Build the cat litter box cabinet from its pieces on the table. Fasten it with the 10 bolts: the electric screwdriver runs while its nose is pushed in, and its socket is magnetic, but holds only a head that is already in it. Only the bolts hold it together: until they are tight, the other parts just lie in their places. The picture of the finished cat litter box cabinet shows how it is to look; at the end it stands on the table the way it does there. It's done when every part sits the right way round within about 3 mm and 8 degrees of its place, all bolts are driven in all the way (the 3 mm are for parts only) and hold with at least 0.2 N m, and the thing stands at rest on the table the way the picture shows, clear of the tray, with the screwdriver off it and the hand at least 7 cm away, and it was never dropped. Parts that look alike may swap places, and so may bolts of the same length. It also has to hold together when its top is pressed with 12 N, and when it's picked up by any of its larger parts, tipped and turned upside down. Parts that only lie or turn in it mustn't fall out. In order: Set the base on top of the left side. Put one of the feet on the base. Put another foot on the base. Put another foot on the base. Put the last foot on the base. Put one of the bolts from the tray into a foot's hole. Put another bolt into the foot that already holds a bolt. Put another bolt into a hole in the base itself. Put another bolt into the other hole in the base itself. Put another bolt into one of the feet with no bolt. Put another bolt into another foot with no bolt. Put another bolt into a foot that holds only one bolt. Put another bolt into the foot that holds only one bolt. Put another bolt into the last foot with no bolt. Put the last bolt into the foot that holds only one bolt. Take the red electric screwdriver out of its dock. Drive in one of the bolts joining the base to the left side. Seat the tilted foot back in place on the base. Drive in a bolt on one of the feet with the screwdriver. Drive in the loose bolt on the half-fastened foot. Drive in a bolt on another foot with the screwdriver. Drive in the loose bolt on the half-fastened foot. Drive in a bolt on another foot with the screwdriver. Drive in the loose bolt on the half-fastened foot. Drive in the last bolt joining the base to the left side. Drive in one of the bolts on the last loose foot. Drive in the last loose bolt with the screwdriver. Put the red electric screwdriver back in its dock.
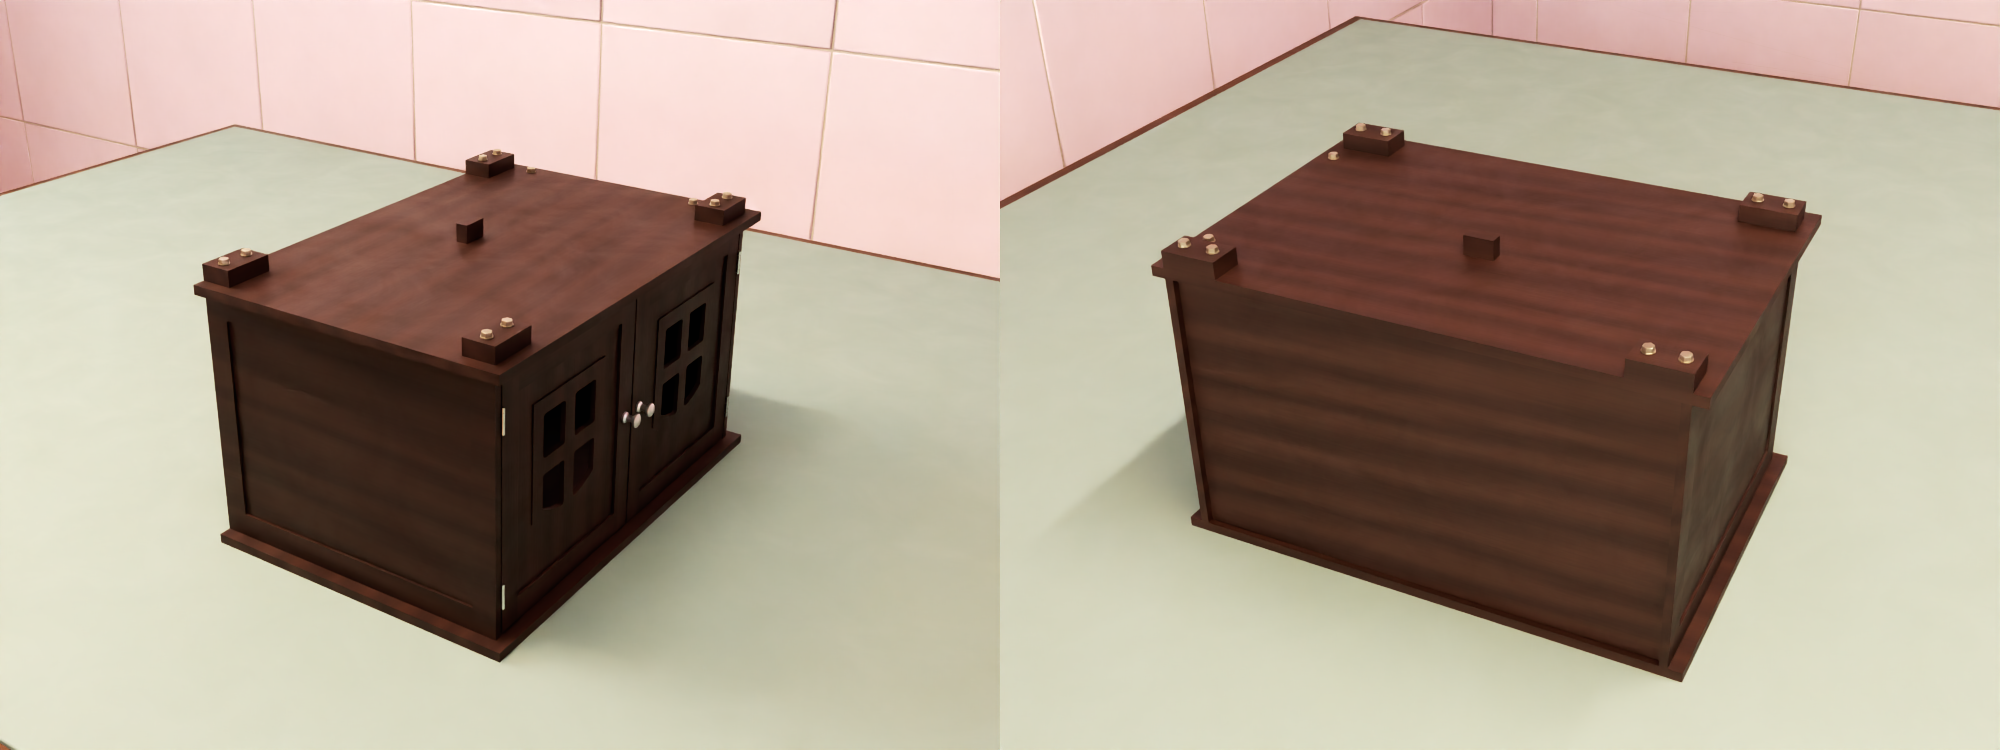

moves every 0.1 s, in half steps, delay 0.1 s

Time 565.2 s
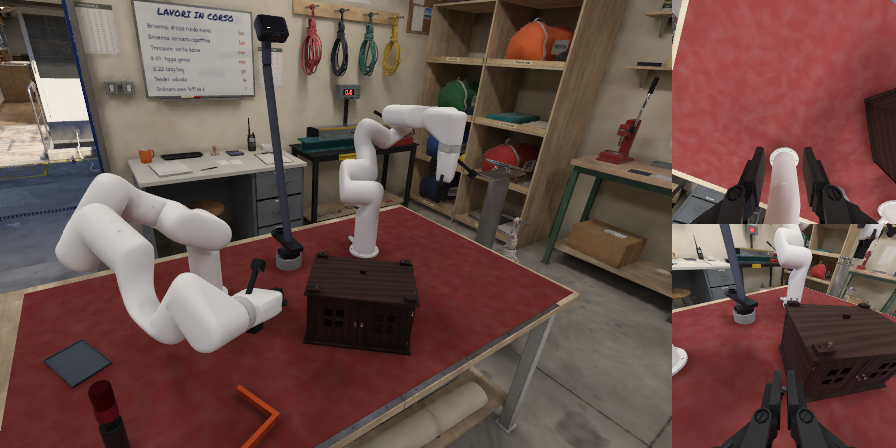C524 R468637447534530589594487469006e365584451 L598609566500600500455500410039e541571651

R569476551518500483500
R554488541514502486500
R541498529509502489500
R527504518506502494500
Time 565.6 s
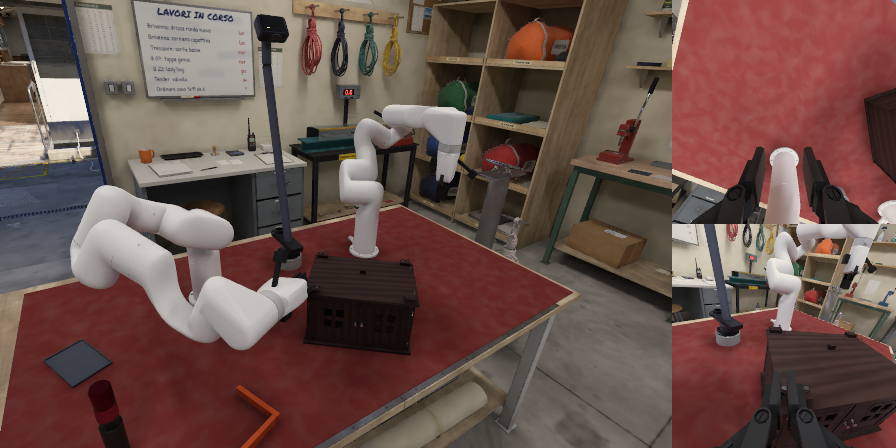C524 R482633458536514592592480467006e369591445 L598609566500600500455500410039e541571651

R512508508
R504508501
hold
hold
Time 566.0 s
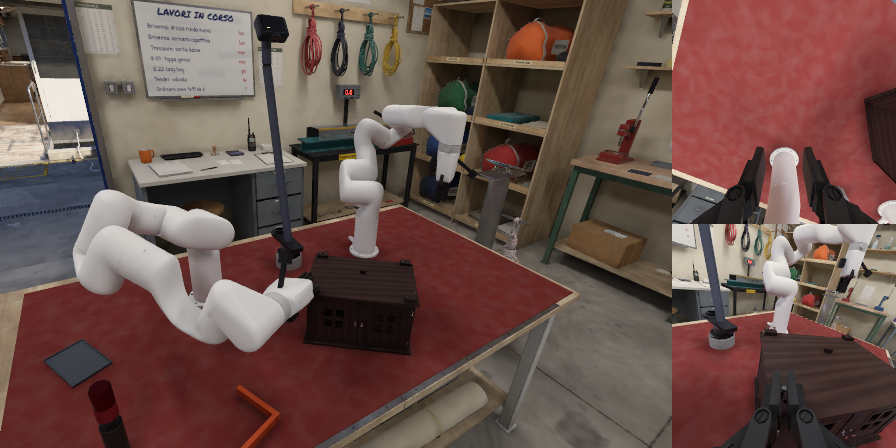C524 R484634459536513592592480467006e370592444 L598609566500600500455500410039e541571651

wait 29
R503500499
R506500499
R508502498
R507504497
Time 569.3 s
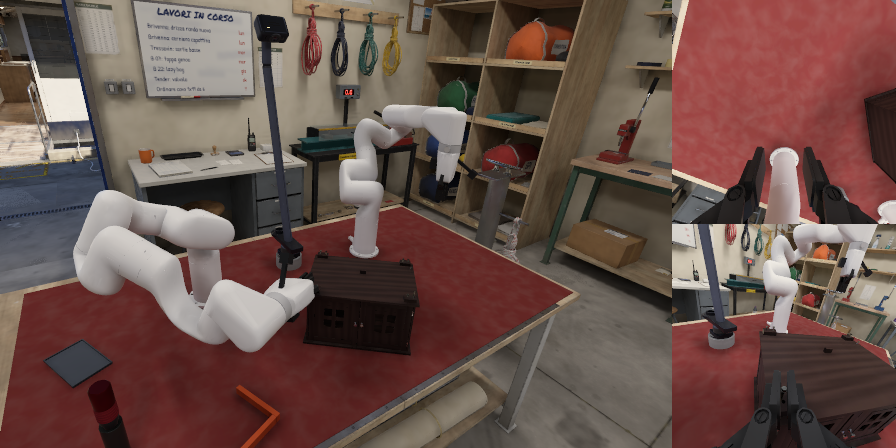C524 R485635459536513592592480467006e371592444 L598609566500600500455500410039e541571651

R504504498
R501506498
R500506500
R499506502
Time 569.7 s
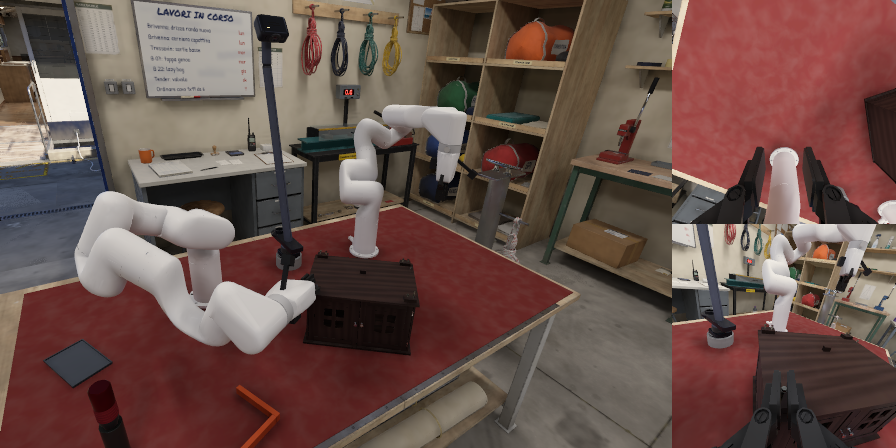C524 R485636458536513592592480467006e371593443 L598609566500600500455500410039e541571651

hold
hold
hold
hold
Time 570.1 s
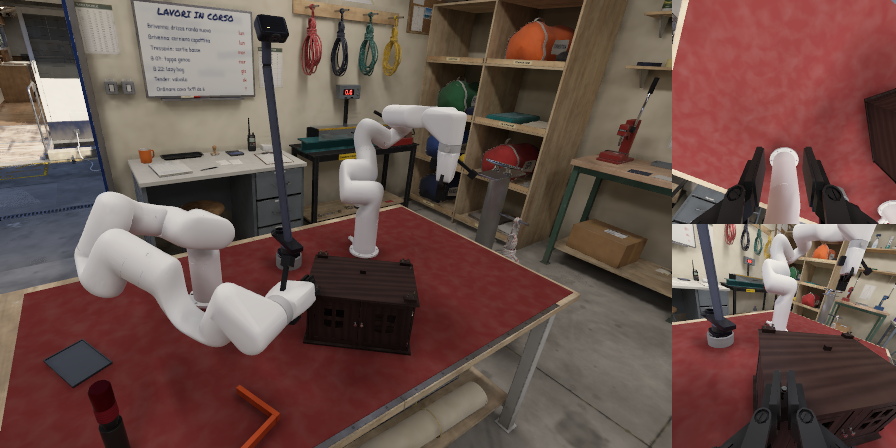C524 R485636458536513592592480467006e371593443 L598609566500600500455500410039e541571651

hold
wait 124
R501502498
R501504498
R500506500
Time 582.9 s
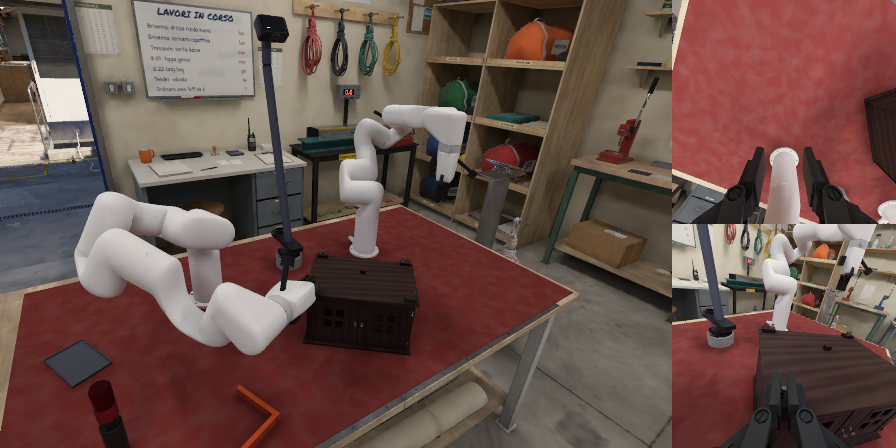C524 R485636458536513592592480467006e371593443 L598609566500600500455500410039e541571651

R500508500500500500515
R500504500500500500507
hold
hold
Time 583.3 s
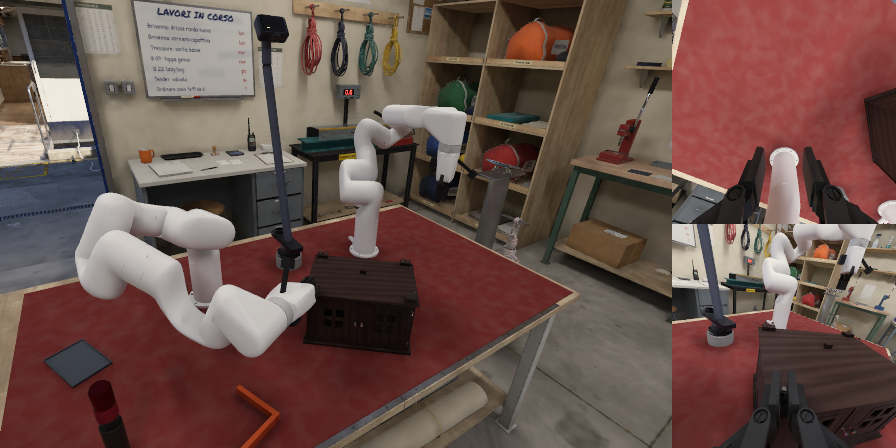C524 R485637458536513592592480467014e371593443 L598609566500600500455500410039e541571651

hold
R498496499
R496492495499500502500
R490486486498502511500
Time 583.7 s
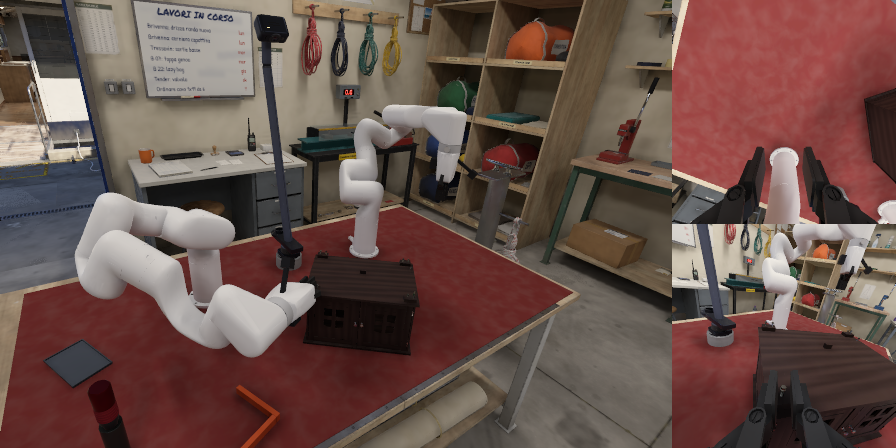C524 R485637458536513592592480466013e371593443 L598609566500600500455500410039e541571651

R482484476496504521500
R468484462494510534500
R456488454492514545500
R444490446491518554500
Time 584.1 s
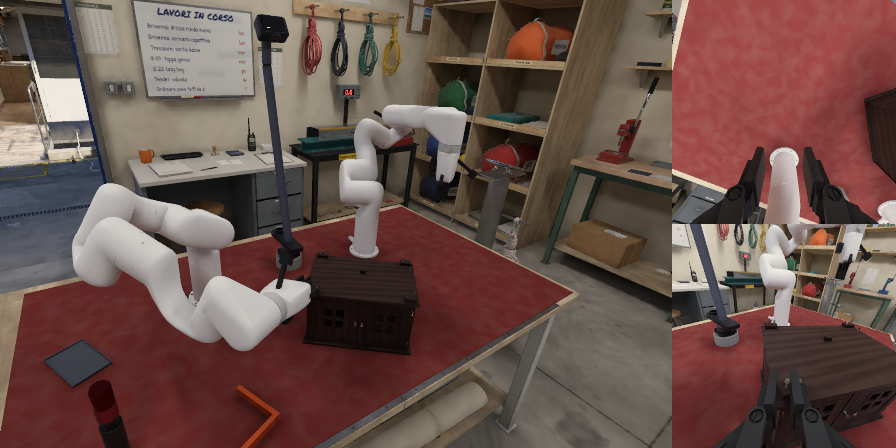C524 R480634452538523590592496462013e370583449 L598609566500600500455500410039e541571651

R443494448491518557500
R439496443490524558500
R439498440489526560500
R440498441489530557500
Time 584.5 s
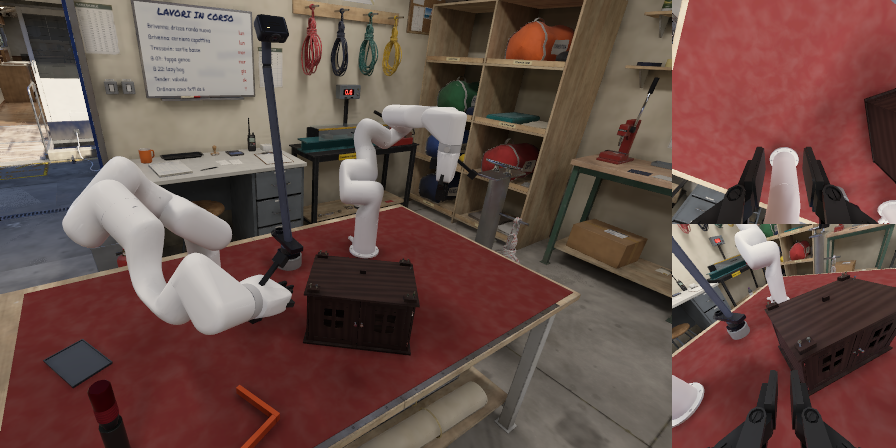C524 R468633441538544581580529447013e372569460 L598609566500600500455500410039e541571651

R442496442489530553540
R442494440489536553540
R445496442489536550540
R446496440487540549535
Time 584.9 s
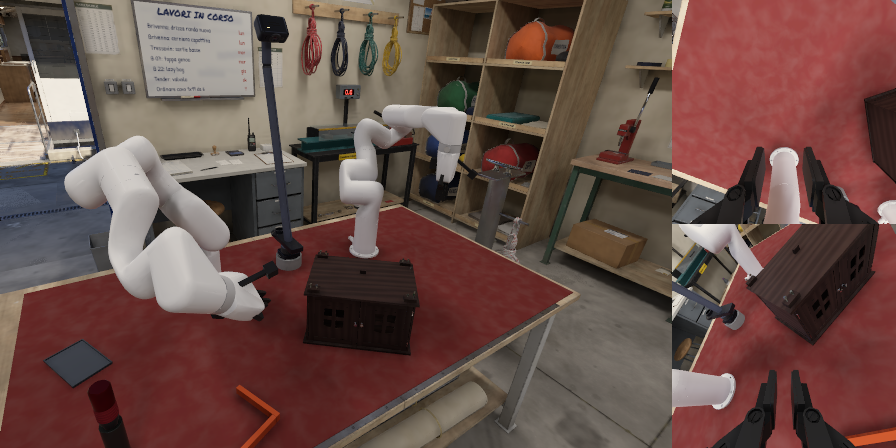C524 R456632429535564568549550428023e378559470 L598609566500600500455500410039e541571651

R443496441486542546500
R442492442486544543500
R443492445485546541500
R444494446485548538500
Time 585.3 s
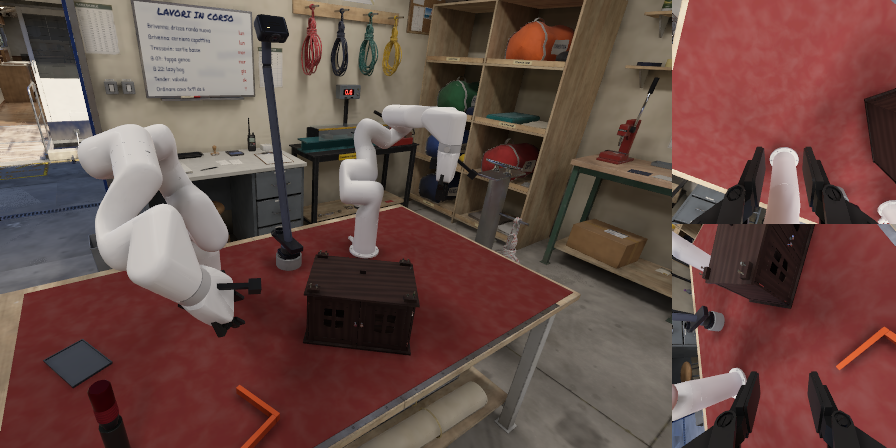C524 R444630416530580551508552415053e386553480 L598609566500600500455500410039e541571651

R447494446485548533500
R444494444483550532500
R442496442483552529500
R442498442481554526500
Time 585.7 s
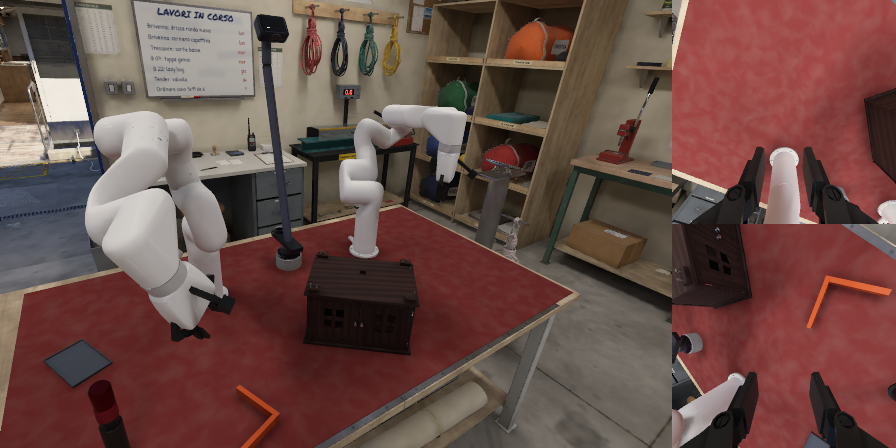C524 R433629405524592532466539414054e393550486 L598609566500600500455500410039e541571651

R439500440479556524500
R442496440478556522500
R443494441478556519500
R440494439477558516500
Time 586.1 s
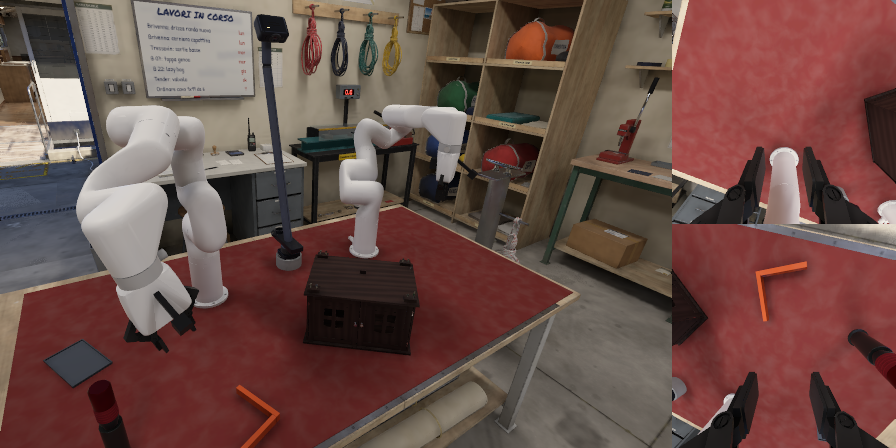C524 R420628393517598511429520432054e397549491 L598609566500600500455500410039e541571651

R442494440474558514500
R442496442475558510500
R444494444472558506500
R444498444472556503500
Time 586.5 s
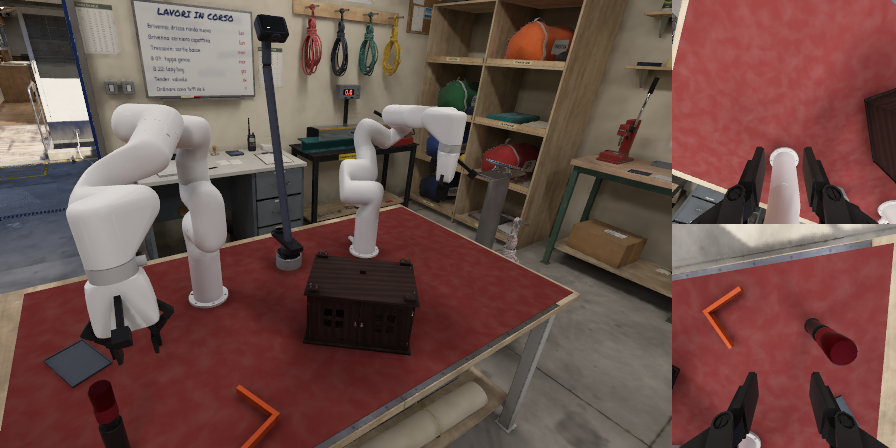C524 R408627380508599488406504466054e399548493 L598609566500600500455500410039e541571651

R452502449474548502500
R460508459480538501500
R473512472486526500500
R487514484490514501500
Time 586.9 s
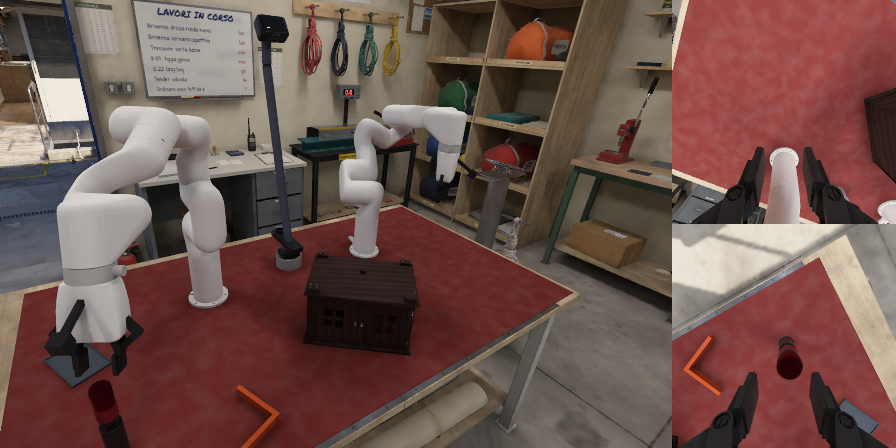C524 R399627372501596473400500495054e398548492 L598609566500600500455500410039e541571651

R497512493
R501508498
R500502500498500499500
hold
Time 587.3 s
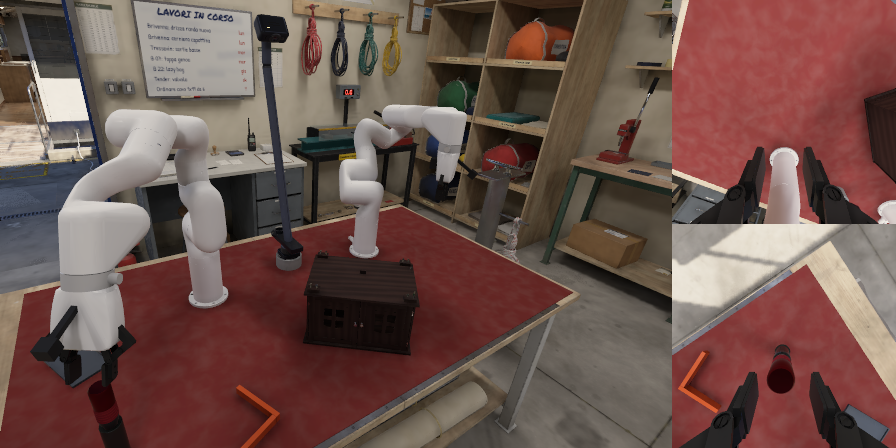C524 R397629370499595469400500501054e397548492 L598609566500600500455500410039e541571651

R500500500
hold
hold
hold
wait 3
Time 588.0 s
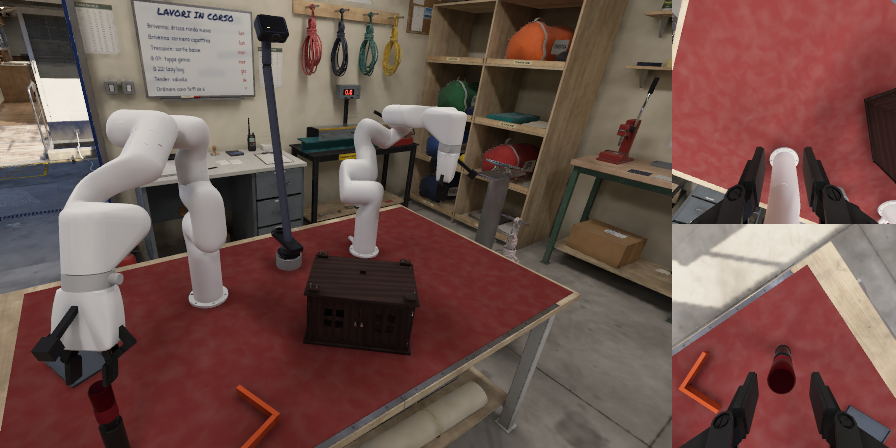C524 R397629370500595468400500501054e397548492 L598609566500600500455500410039e541571651

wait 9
R500504500 L497502493
R503512499 L494504484498502499500
R506528499 L486508467498504496500
R506542499e472504484 L479512452494504494500
R503550499 L469518434493506493500
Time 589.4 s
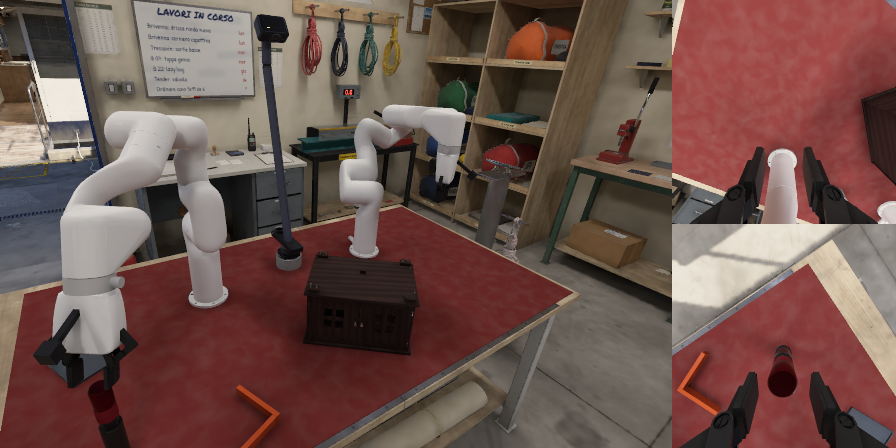C524 R398633369500595469400500501054e394549490 L597610562502600499454500411039e542570650

R501548498 L461520424489506491500e515496496
R504546498 L453522416489508488500
R499544502 L454522421489508488469
R499536502 L449524418488510489500e516488487
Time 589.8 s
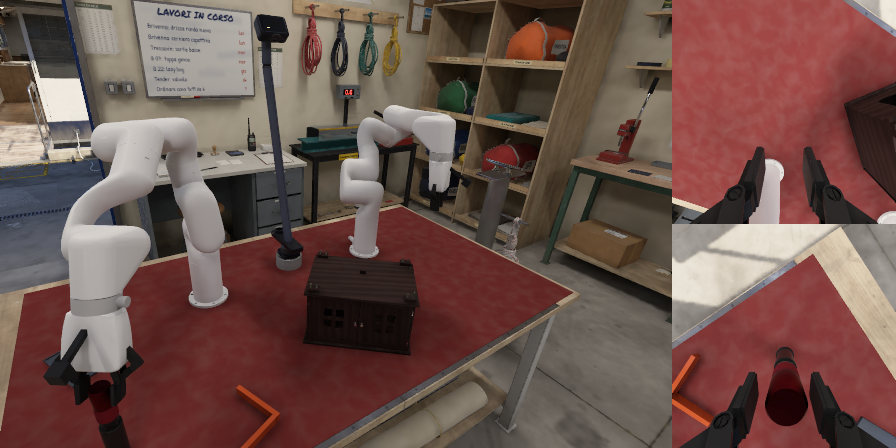C524 R398642369500595469400500501054e390550487 L590613548508599493451498413039e544569649

R502522501500500500460 L448522423489508491500
R498508499500500500460 L444520425489508488500
R499506502500500500460 L439520426489508488500e511482476
R500502500500500500460 L434520430488508489500
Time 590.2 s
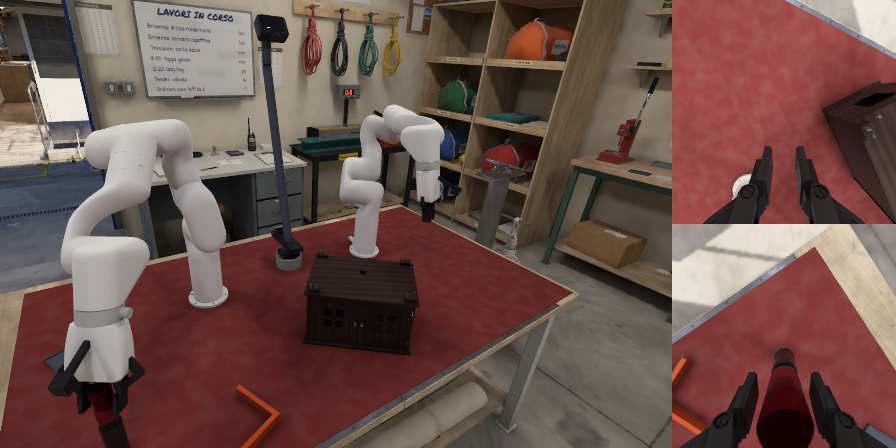C524 R398647370500595469400500501047e387551485 L577618530516598485444496417015e547564643

R500500500500500500460 L430520432488508489500
R500500500500500500490 L428522435489508488500
R500500500500500500490 L425522439489508488500e501476462
R500500500500500500490 L427520447491508489500
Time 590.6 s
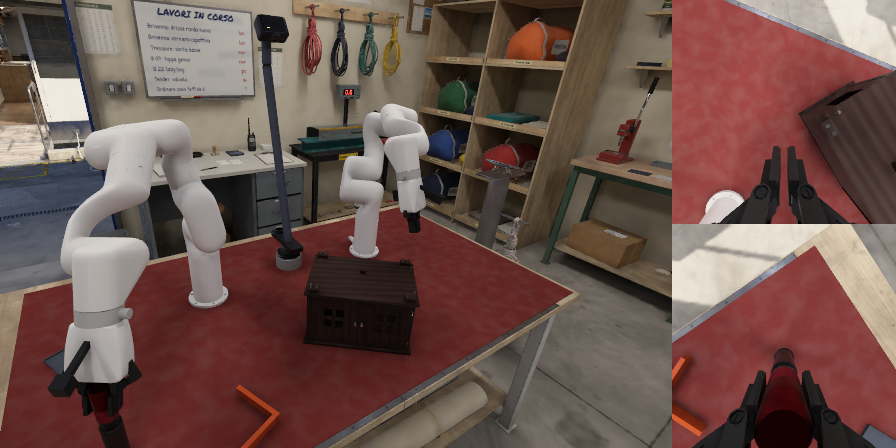C524 R398647370500595469400500501036e387551485 L563623516523595477440495420007e547559636

L422518448491510489500
L419518451490508486500
L416520454490508486500
L417518459491508489500e488478453
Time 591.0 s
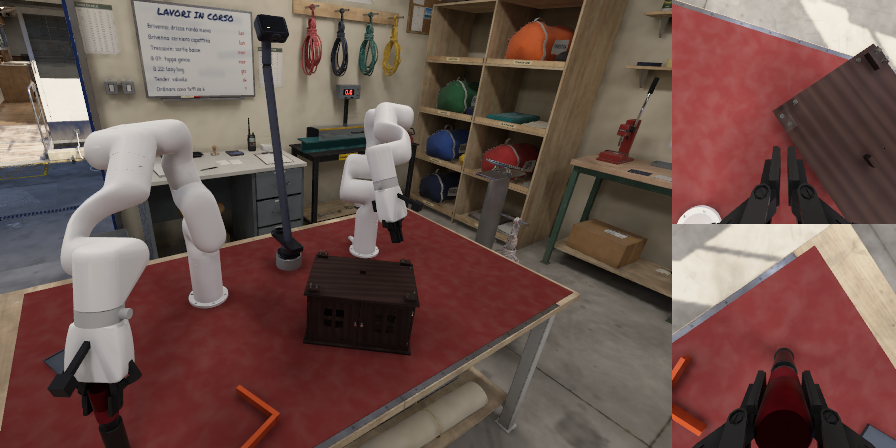C524 R398647370500595469400500501036e387551485 L546627506530591470435496424007e544553626

L418514465491508489500
L414512467490508486500
L411516468492508487500
L416518468493506488500
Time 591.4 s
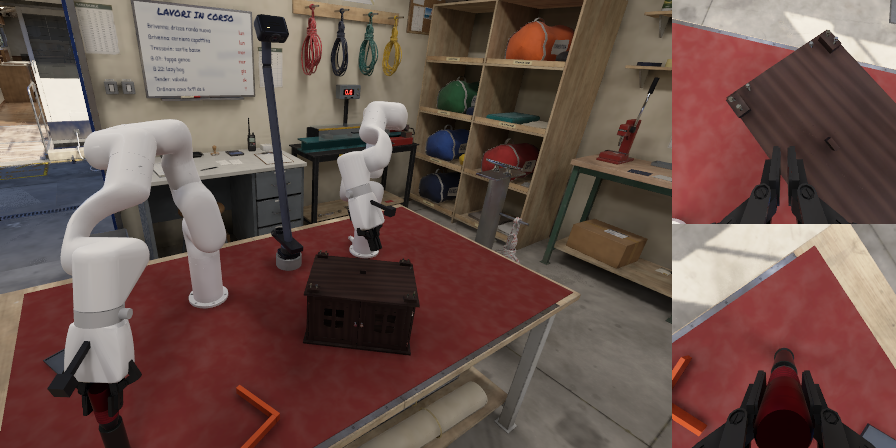C524 R398647370500595469400500501036e387551485 L529630498536586463431498428007e540550616

L426518475492506490500
L440520482494504491500
L457522488496504495500
L480522494
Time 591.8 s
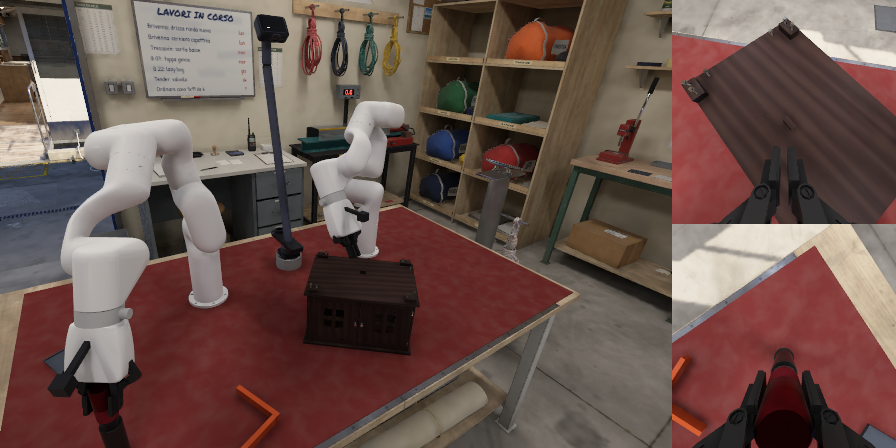C524 R398647370500595469400500501036e387551485 L515634494540582458428500430007e536548606

L491522499498502499500
L498518499
L500512500
hold
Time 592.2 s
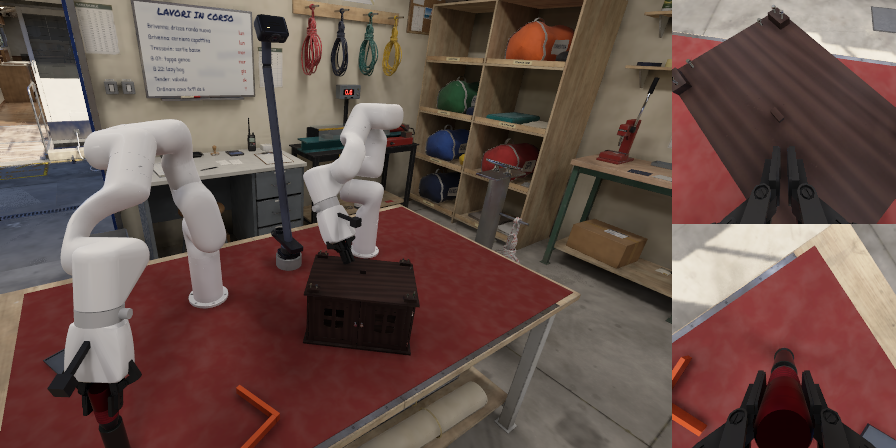C524 R398647370500595469400500501036e387551485 L513638493541581457427500431007e535547604

L500502500
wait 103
R500492500
R502484501
R500464500
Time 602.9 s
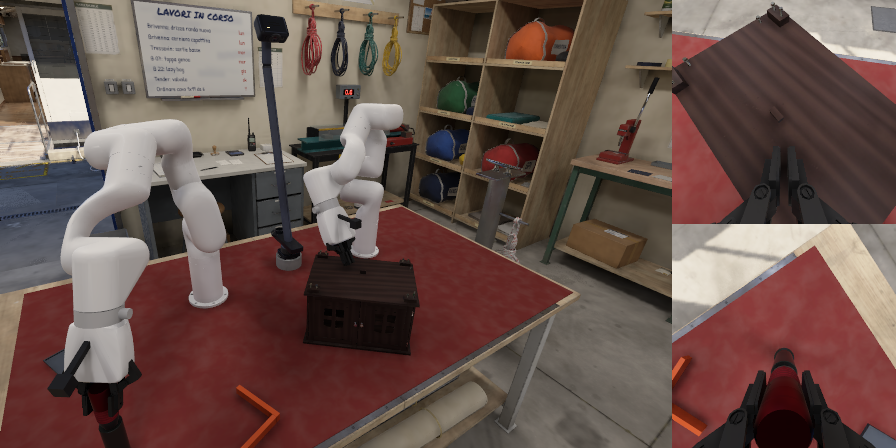C524 R398647370500595469400500501036e388551485 L513639493540581457427500431007e535547604

R500442500
R499422497
R501414498
R503410499
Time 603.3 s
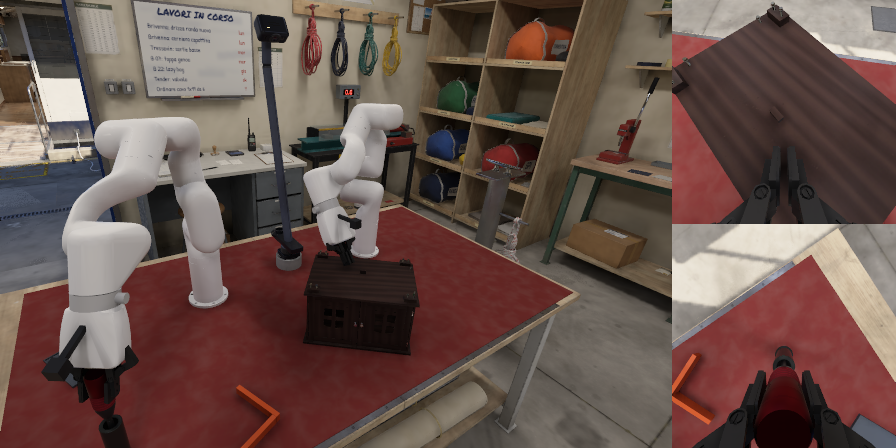C524 R398635370500595469400500501036e395549491 L513639493540581457427500431007e535547604

R502406501
R502406501
R498406499
R498410499
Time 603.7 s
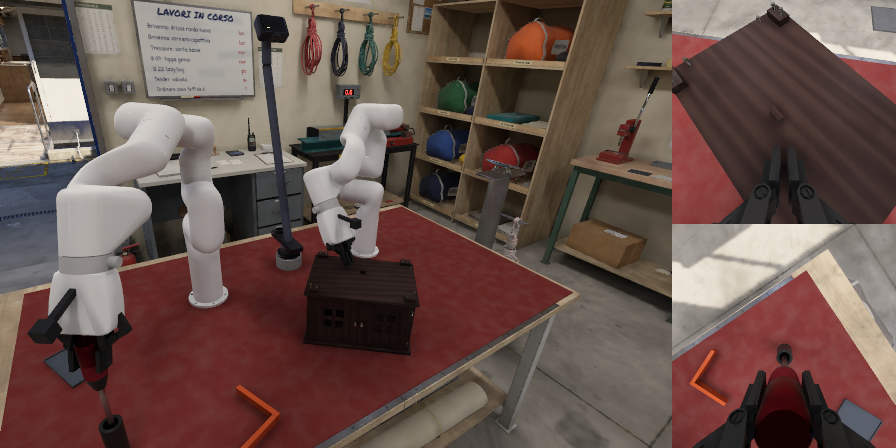C524 R398617370500595469400500501036e402548495 L513639493540581457427500431007e535547604

R498414496
R504428498
R512440501500498500500
R533458508502494501500
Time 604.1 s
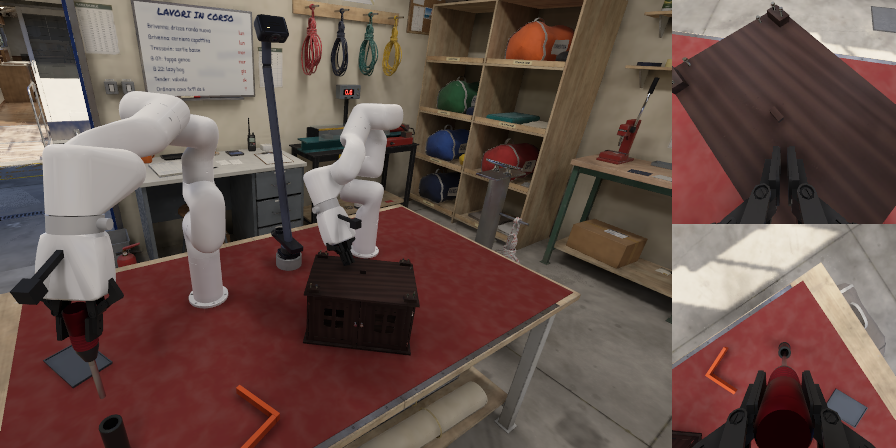C524 R399601370500595469400500501036e403548495 L513639493540581457427500431007e535547604

R553470511502490501500
R578482516502484501500
R590492519503482502500e523500508
R598500522503482502500
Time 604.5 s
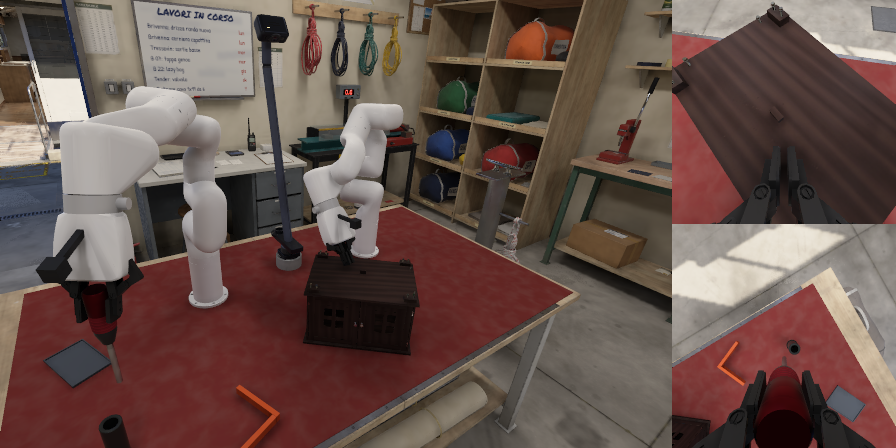C524 R411595372502595470400499492036e406548497 L513639493540581457427500431007e535547604

R606500525502480501500
R605502526503480499500
R600500526504482501500
R601496529504482501500
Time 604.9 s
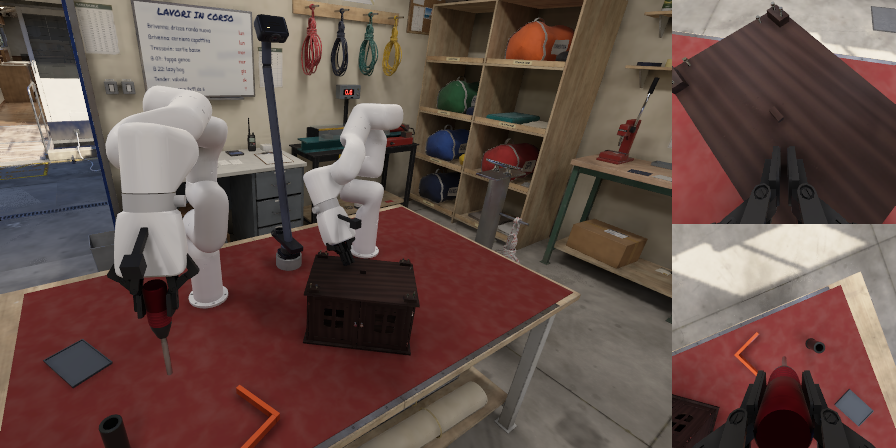C524 R433596377505596472402499479036e408548498 L513639493540581457427500431007e535547604

R605494534502480501500
R602498539502478501500e511500505
R599498539501480498500
R595498541503480499500
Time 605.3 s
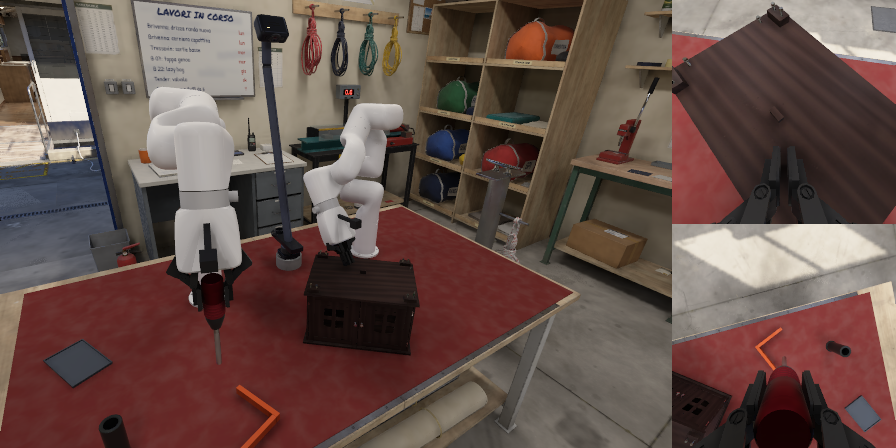C524 R454596384508597475406498465036e409548498 L513639493540581457427500431007e535547604

R599498546503480499500
R598498551500480500500
R594496550500480500500
R594496553501480498500
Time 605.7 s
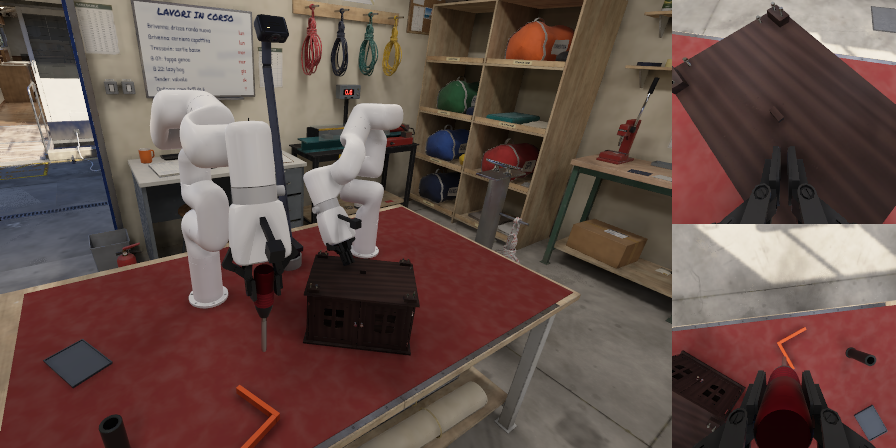C524 R474596394511597477412499452036e405548494 L513639493540581457427500431007e535547604

R589498554503482499500
R595498563501478498500
R591500562500480500500
R584500565501480498500
